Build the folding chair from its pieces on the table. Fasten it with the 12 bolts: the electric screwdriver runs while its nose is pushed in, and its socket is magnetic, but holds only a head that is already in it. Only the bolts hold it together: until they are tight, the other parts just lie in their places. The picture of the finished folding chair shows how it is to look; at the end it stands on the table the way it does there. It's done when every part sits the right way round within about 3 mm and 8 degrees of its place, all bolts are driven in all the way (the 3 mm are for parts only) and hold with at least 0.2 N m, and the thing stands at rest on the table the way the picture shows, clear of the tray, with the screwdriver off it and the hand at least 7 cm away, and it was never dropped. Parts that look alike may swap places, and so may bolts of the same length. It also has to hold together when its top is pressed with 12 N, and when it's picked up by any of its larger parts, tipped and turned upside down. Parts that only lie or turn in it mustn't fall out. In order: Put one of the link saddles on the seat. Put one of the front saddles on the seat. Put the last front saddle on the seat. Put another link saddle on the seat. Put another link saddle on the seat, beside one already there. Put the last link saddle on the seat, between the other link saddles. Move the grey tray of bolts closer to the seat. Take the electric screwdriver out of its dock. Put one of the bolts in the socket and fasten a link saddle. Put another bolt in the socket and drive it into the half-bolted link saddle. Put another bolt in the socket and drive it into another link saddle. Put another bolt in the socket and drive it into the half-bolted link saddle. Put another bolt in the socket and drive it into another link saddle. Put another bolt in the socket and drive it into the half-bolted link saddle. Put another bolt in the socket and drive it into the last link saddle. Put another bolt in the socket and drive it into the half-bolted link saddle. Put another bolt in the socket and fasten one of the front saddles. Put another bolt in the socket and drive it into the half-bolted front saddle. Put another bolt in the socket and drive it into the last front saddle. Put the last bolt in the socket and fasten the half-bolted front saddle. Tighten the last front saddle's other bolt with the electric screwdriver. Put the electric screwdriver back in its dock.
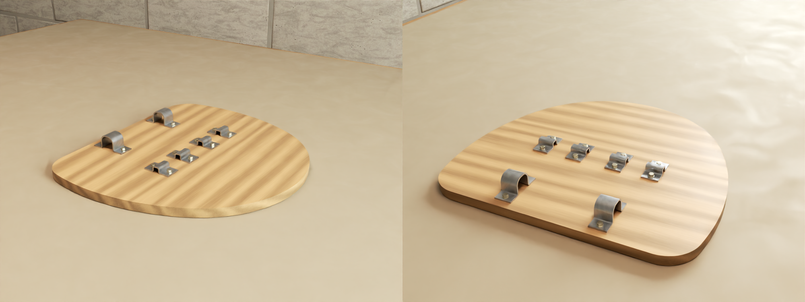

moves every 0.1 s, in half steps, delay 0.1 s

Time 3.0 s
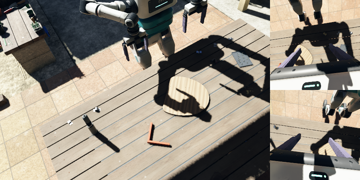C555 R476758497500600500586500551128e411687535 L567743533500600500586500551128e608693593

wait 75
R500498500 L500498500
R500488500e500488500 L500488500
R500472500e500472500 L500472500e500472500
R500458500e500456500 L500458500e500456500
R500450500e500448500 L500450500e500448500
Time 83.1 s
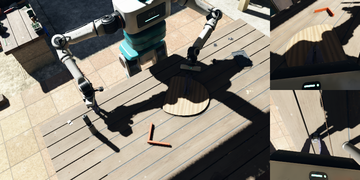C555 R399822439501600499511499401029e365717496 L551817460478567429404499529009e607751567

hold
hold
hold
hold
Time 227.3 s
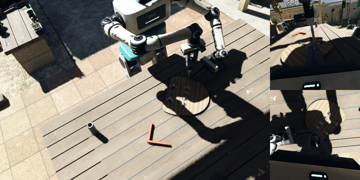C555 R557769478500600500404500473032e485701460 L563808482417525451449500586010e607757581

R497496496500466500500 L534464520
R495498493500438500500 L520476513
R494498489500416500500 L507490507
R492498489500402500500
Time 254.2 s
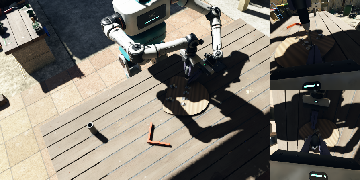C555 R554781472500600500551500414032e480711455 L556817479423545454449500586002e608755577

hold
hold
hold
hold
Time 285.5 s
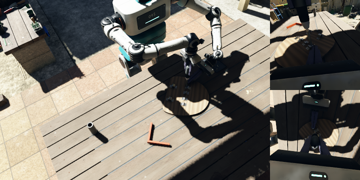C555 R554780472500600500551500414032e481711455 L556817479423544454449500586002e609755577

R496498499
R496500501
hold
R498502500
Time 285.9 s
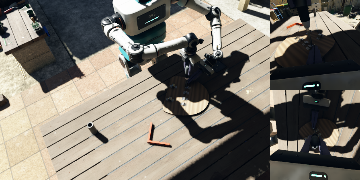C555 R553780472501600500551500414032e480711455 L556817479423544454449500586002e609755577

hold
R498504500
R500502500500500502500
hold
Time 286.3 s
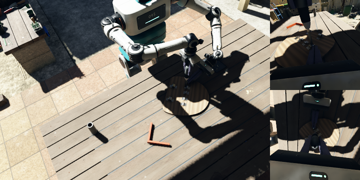C555 R553781472500600500551500414032e480711455 L556817479423544454449500586002e609755577

hold
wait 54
R502498500
hold
R502500502
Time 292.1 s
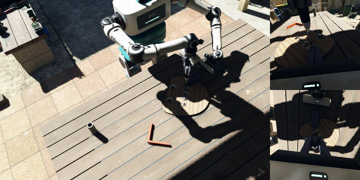C555 R553780472500600500551500414032e480711455 L556817479423544454449500586002e609755577

R502502502
hold
R498500500
R496500501
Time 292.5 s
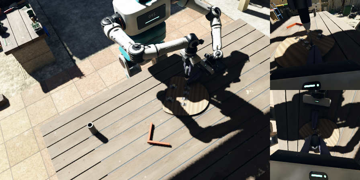C555 R553781472500600500551500414032e481711455 L556817479423544454449500586002e608755577

R495500497
R497500494
R499500494
R501502496
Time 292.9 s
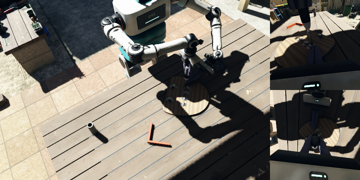C555 R553781472500600500551500414032e480711455 L556817479423544454449500586002e608755577

R504502499
R504502501
R503502504
hold
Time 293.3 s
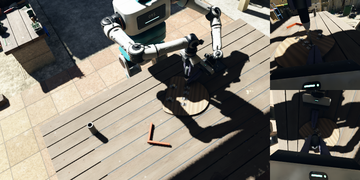C555 R553781472499600500551501414032e481711455 L556817479423545454449500586002e608755577

R501500504
hold
R498500498
R499500496
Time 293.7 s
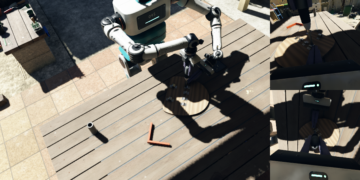C555 R553781472500600500551500414032e480711455 L556817479423544454449500586002e609755577

hold
R502502498
hold
hold
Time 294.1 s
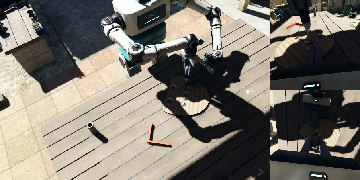C555 R553781472499600501551501414032e480711455 L556817479423545454449500586002e608755577

hold
hold
hold
hold
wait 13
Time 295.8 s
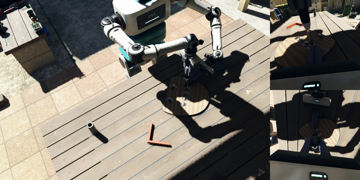C555 R553781472500600501551501414032e480712455 L556817479423545454449500586002e608755577

hold
hold
hold
hold
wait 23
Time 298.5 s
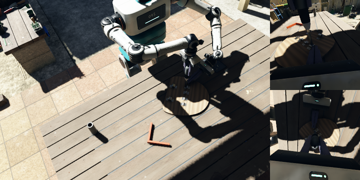C555 R553781472500600501551501414032e480712455 L556817479423545454449500586002e608755577

hold
hold
hold
hold
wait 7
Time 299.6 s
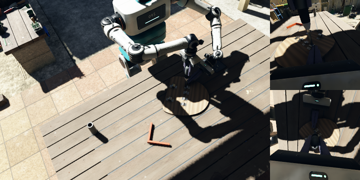C555 R553781472500600501551501414032e480712455 L556817479423545454449500586002e608755577

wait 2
R500504500
R500508500
R500510500
hold
R502508498
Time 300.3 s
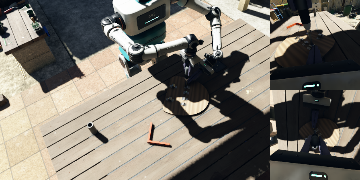C555 R553781472500600500551501414032e480712455 L556817479423545454449500586002e608755577

hold
R500510500
hold
hold
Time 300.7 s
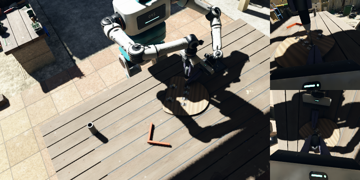C555 R553782472500600500551501414032e480712455 L556817479423545454449500586002e608755577

hold
hold
hold
hold
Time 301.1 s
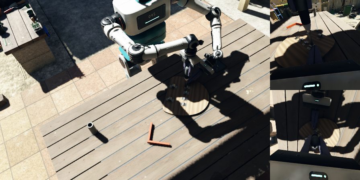C555 R553782472500600500551501414032e480712455 L556817479423545454449500586002e608755577

hold
hold
hold
hold
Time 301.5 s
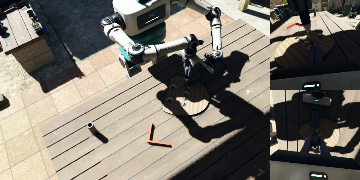C555 R553782472500600500551501414032e480712455 L556817479423545454449500586002e608755577

hold
hold
hold
hold
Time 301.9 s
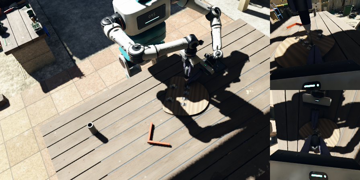C555 R553782472500600500551501414032e480712455 L556817479423545454449500586002e608755577

hold
hold
hold
hold
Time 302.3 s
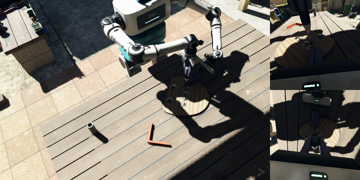C555 R553782472500600500551501414032e480712455 L556817479423545454449500586002e608755577

hold
R500502500
R500498498
hold
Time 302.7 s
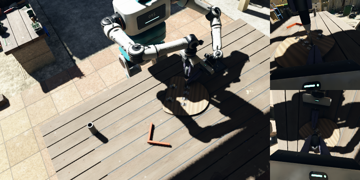C555 R553782472500600500551500414032e480712455 L556817479423545454449500586002e608755577

hold
R500500500
hold
hold
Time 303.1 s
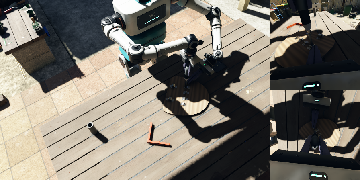C555 R553782472500600500551500414032e480712455 L556817479423545454449500586002e609755577

hold
hold
hold
hold
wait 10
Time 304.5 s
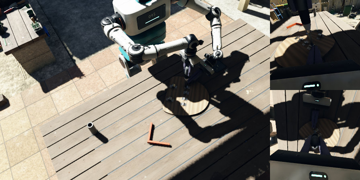C555 R553782472500600500551500414032e480712455 L556817479423545454449500586002e609755577

hold
hold
hold
hold
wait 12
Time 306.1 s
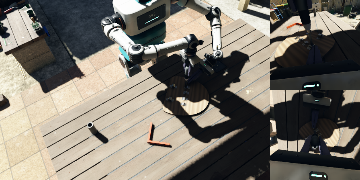C555 R553782472500600500551500414032e480712455 L556817479423544454449500586002e608755577

hold
hold
hold
hold
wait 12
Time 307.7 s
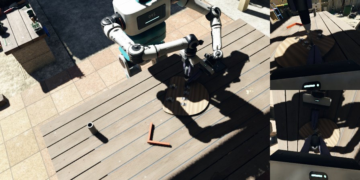C555 R553782472500600500551500414032e480712455 L556817479423544454449500586002e608755577

hold
hold
hold
hold
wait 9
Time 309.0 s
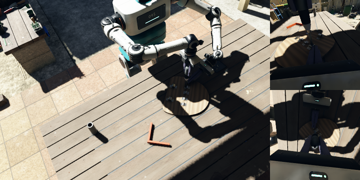C555 R553782472500600500551500414032e480712455 L556817479423544454449500586002e608755577

hold
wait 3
R500492500
R500470500
R502442502500506500500 L500506502
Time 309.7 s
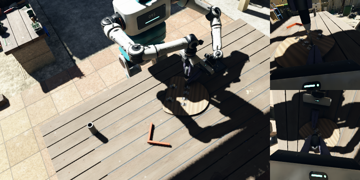C555 R553781472500600500551500414032e480712455 L556817479423544454449500586002e609755577

R501424506500522500500
R501426506500544500500 L500502502498500502500
R505454507500572500500 L500490502492500512500
R510484508500592500500 L502476502487500520500
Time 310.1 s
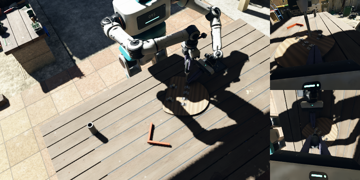C555 R553766473500600501520501402032e481703456 L556816479421540453449500586002e608756578

R512498508500602500500 L502470502486500525500
R510500510500604498500 L502474502487500520500
R508498511500604500500 L500486500492500512500
R508498511500602500500
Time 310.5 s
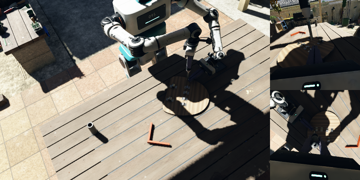C555 R555766475500600500454500411032e482702457 L557811479417525450449500586002e605760579

R508498509500600500500
R508500509500590500500 L500500500
R507504507500564500500
R505508503500538500500
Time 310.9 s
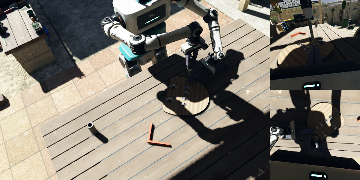C555 R557766477500600500408500461032e484700459 L557811479417524450449500586002e605760579

R502506502500518500500
hold
hold
hold
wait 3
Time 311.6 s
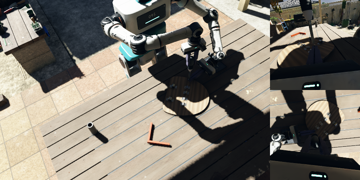C555 R558767477500600500404500473032e485701460 L557811479417525450449500586002e605760579

hold
hold
hold
hold
R500498500500502500500
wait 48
R500500500
R498508502
R497514505
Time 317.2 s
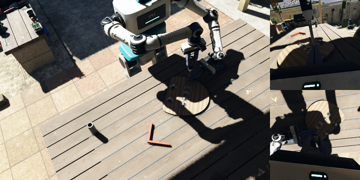C555 R558767477500600500404500473032e485701460 L557811479417525450449500586002e605760579

R496512503
R500506502500490500500
R502502502500454500500 L500498500
R503500504500420500500
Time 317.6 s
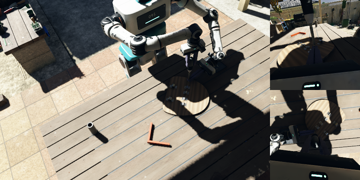C555 R557770478500600500404500471032e484702459 L557812479417525450449500586002e605760579

R505500503500406500500
R505502503500404500500
R503502504500404500500
R501502504500404500500
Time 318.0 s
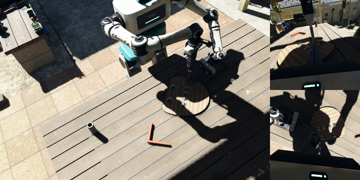C555 R558770478500600500442500418032e486703460 L557811479417525450449500586001e605760579

R500500502502402500500
R502498502502402500500
R500498502500404500500
R499500504500414500500
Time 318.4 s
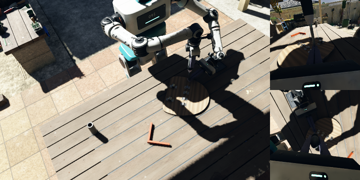C555 R559770479500600501512501401032e486705460 L557811479417525450449500586002e605760579

R498500502500448500500
R500500498500482500500
hold
hold
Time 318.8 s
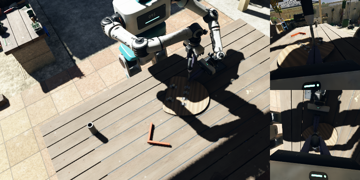C555 R558770479500600501551501414032e486706460 L557811479417525450449500586002e605760579

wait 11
L500500502500500500514
L500500502500500500508
hold
L500500500
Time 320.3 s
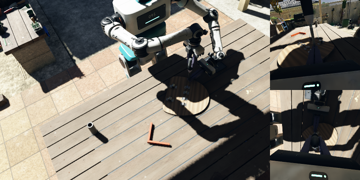C555 R558770479500600501551501414032e486706460 L557811479417525450449500586007e605760579

hold
hold
L505498503
L520492513
L536482522
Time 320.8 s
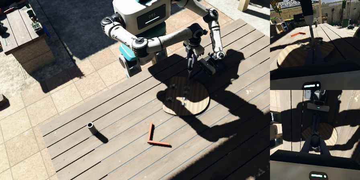C555 R558770479500600500551500414032e486706460 L557811479417525450449500586010e605760579

L547468526e520468521
R501498496 L547458526
R504498477 L536462522
R506504462 L523472514
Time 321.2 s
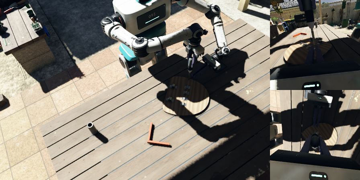C555 R559770479500600500551500414032e486706460 L566805484417525450449500586010e609754584

R505520459 L509486506
R504534465 L502496502
R499536482
R497528496
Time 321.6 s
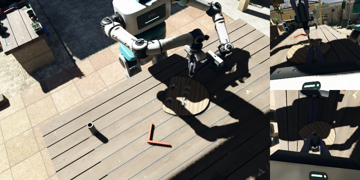C555 R560774471500600501551501414032e486708459 L569801486417525450449500586010e610752586

R498516502
R500506500
hold
hold
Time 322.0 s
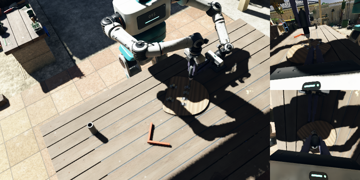C555 R559779470500600500551500414032e485710459 L569801486417525450449500586010e610752586

R500498502
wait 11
L500500502500502498500
R500502502 L510504510506514489500
R501504504 L522510521512530478500
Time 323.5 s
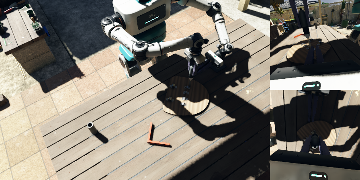C555 R559779470500600500551500414032e485710459 L569801486417525451449500586010e610752586

R503504504 L536512532514548465500
R500502502 L550516544514560453500
R498502502 L561516548511566445500
R496502503 L567514549504568442500
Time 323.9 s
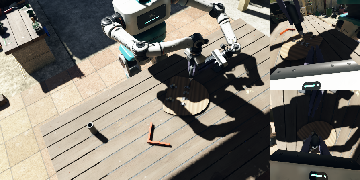C555 R560780471500600500551500414032e486711459 L577804493415549482480501598010e613746573

R494502501 L573512546496568442500
R492502499 L577512543490568443500
R494502499 L576512539484570444500
R495500497 L575510536477570447500
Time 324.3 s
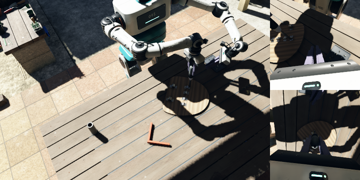C555 R559780471501600500551500414032e485711458 L593807503444581516530501595010e614736564

R499500494 L577508531469568453500
R501500496500500502500 L574506526464568458500
R506500497 L569510522461564464500
R506500499 L560518518463556472500
